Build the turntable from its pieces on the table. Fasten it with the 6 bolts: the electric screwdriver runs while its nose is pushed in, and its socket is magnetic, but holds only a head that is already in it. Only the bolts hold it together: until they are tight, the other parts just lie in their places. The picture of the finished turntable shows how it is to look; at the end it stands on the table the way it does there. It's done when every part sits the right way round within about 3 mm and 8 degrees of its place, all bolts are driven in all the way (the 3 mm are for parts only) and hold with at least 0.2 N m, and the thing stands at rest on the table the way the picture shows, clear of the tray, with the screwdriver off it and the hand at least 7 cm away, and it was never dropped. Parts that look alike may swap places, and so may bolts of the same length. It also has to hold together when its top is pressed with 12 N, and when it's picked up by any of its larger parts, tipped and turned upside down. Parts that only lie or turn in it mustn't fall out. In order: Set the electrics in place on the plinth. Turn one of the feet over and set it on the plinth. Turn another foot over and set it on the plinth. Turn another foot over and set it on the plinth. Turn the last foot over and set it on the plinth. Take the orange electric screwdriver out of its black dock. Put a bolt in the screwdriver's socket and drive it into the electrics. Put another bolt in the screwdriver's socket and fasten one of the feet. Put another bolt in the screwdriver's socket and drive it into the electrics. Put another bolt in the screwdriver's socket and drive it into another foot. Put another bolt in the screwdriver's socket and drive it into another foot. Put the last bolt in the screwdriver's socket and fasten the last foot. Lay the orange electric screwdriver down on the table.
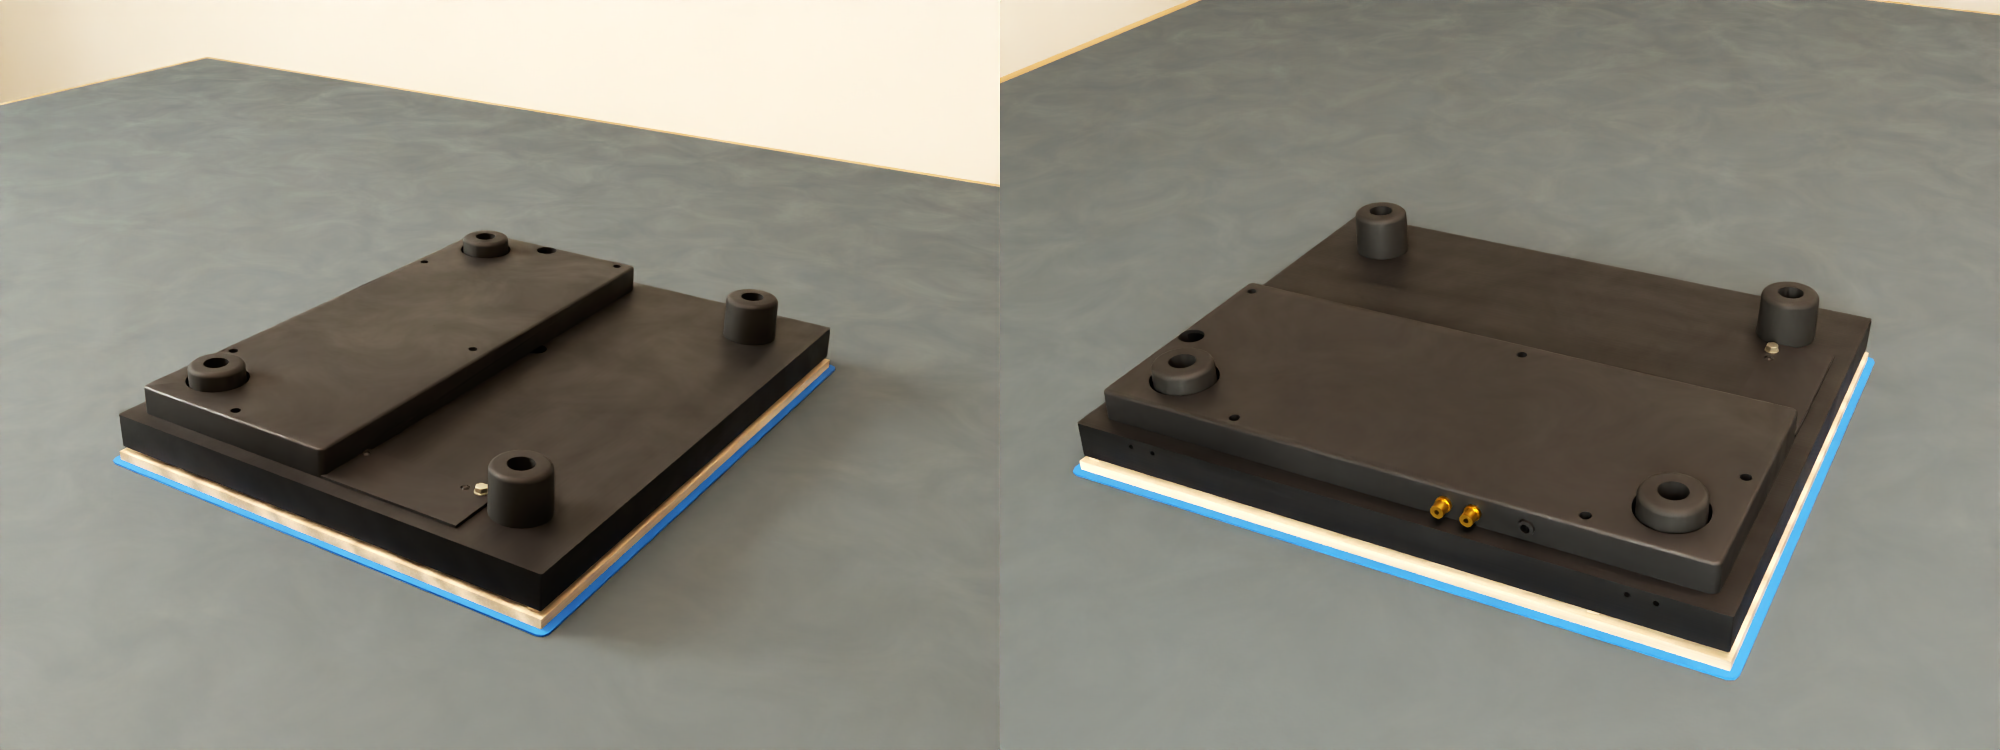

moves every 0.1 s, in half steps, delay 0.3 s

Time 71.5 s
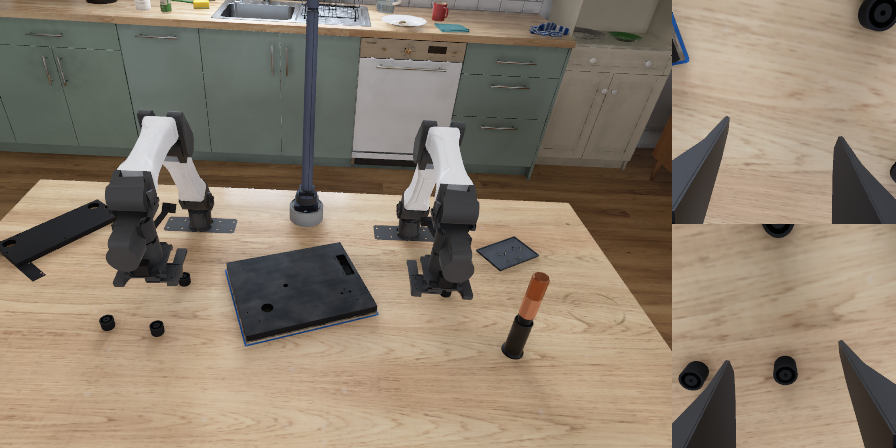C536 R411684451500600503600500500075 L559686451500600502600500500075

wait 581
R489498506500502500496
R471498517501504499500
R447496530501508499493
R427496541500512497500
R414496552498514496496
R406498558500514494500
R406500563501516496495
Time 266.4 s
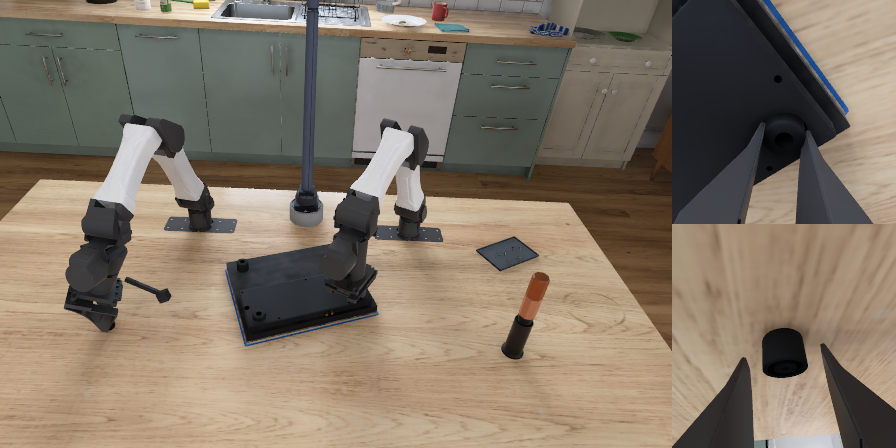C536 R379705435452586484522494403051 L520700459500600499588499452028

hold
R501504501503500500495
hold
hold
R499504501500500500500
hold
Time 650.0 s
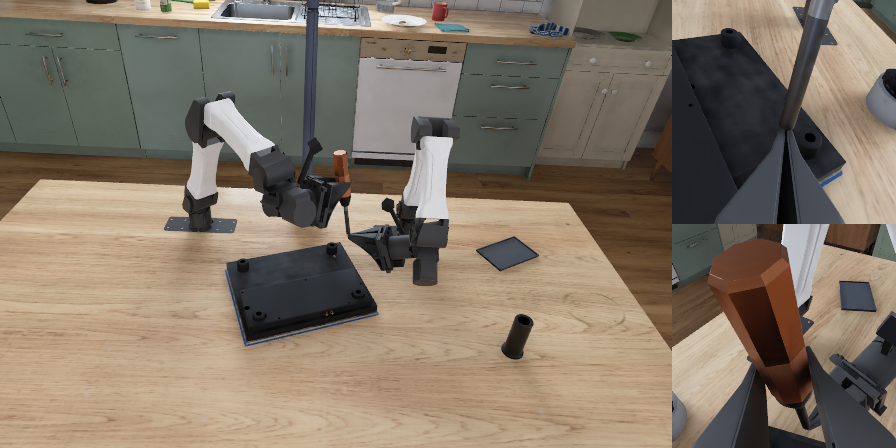C536 R511644496576531557563484424032 L513681491409534524526501597002

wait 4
R501490501
R497476506502498491500 L497486494503496506500
R495458509505496486500 L500498497501500501514
R493454510 L501500499500500500513
R493454510505494486500
R495456512504494484500
hold
hold
hold
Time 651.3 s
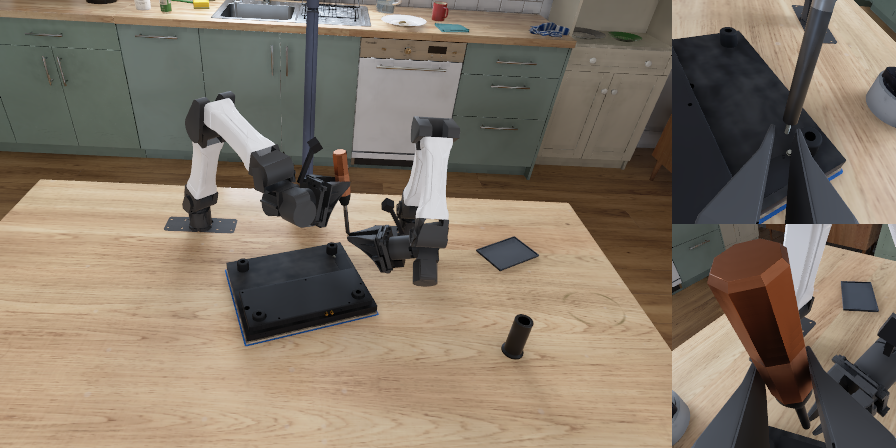C536 R510643497576531558564485424032 L513682491410535524527502596015

hold
hold
hold
hold
hold
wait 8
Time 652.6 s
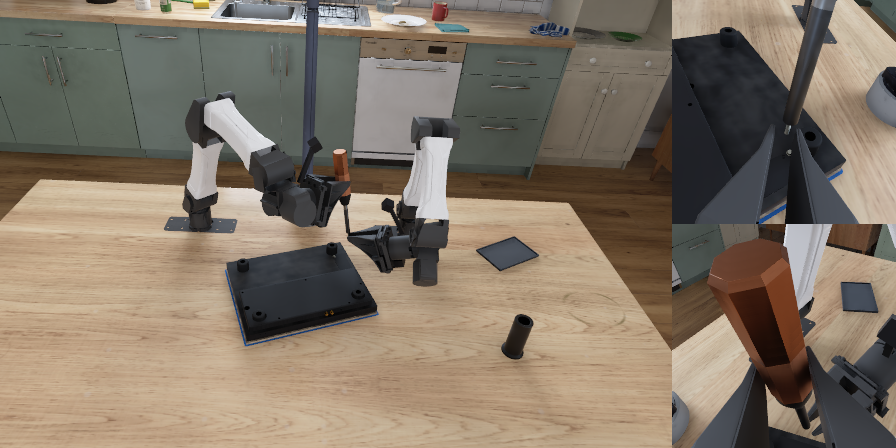C536 R510643496576531557563485424032 L513682491410535524527502596015

hold
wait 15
R490454502504498484500 L508498497
R484446491502502486500 L520498494
R470450470505508488500 L534502490496504496500
R457462444507516490500 L541504488488510492500
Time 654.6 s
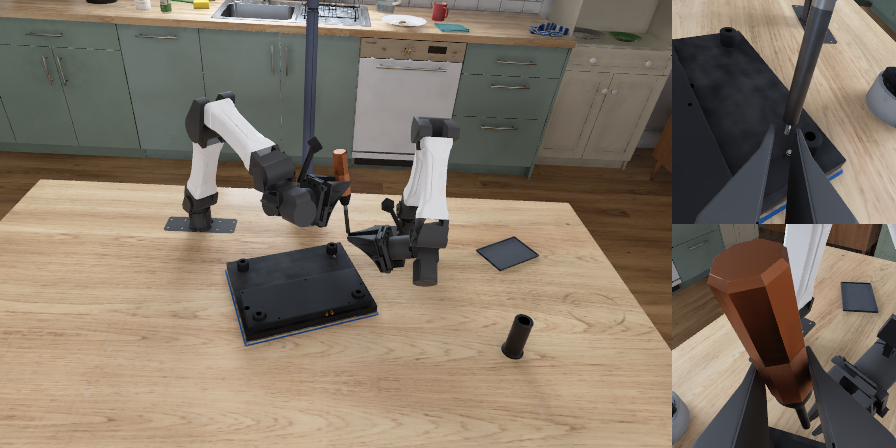C536 R510643496576531557563485424032 L514681491410535524527502596015

R446470426505522491500 L543506488478518485500
R440474420505524491500 L544510491469524480500
R439478419505524491500 L548514490461532475500
R440480417505524491500 L553516487458536469500
R437484418505526491500 L560514482456540465500
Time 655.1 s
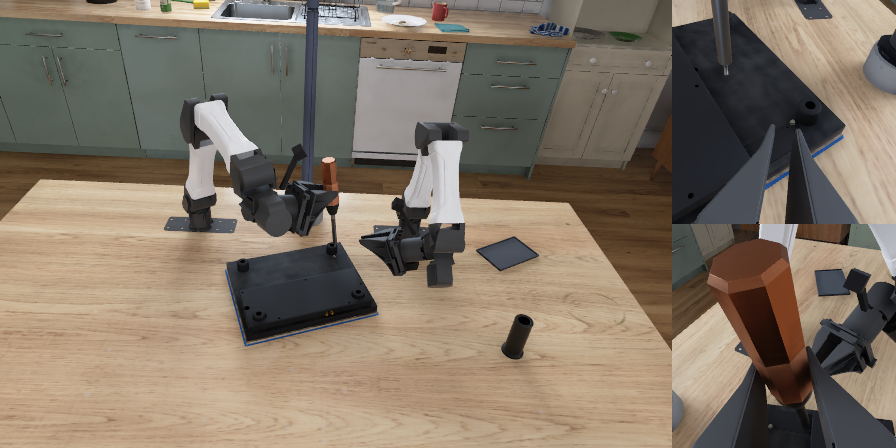C536 R502644482583532546552489415032 L522682489415544528535510593015

R432484418505526491500 L567512480456542465500
R430484419504526490500 L571508476458542466500
R432484421502526491500 L572504472459542465500
R433482428502526491500 L571498467459544465500
R436478433501524490500 L572496463459544465500
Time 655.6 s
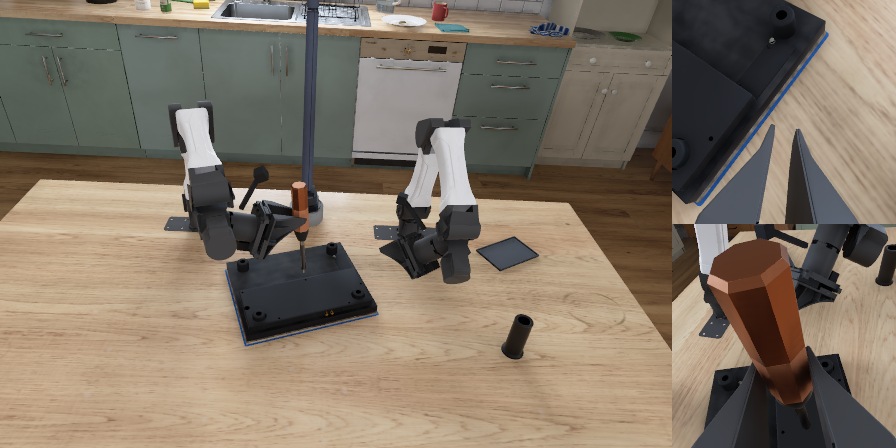C536 R486648461590535527531495405032 L537686485441575530568525569015

R442476441500520489500 L571492462460544466500
R454476452497514489500 L565488462465540467500
R469478469497510489500 L555484464472534471500
R481482482 L550484467475530474500
R491482492497502486500 L543484469479526478500
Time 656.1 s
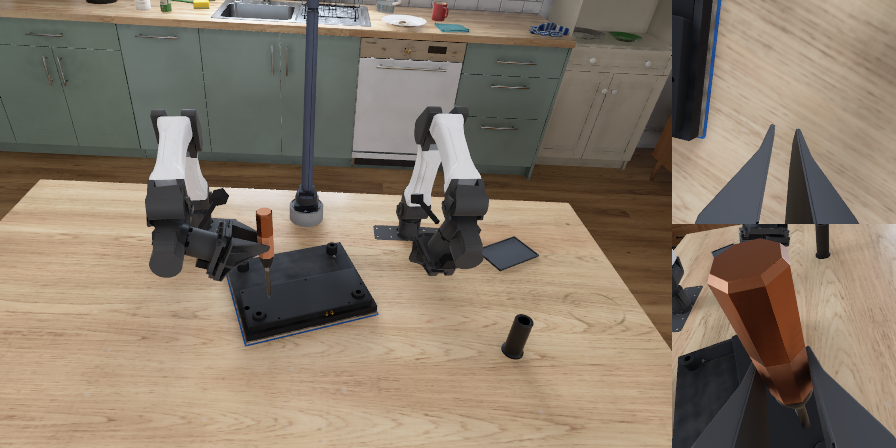C536 R470653444592538509510499401032 L554686477476596517594518530015

R497482497 L536484473484520482500
R500480500497500486500 L529484478487516485500
R501478501 L521488484488514489500
L512492490493508493500
hold
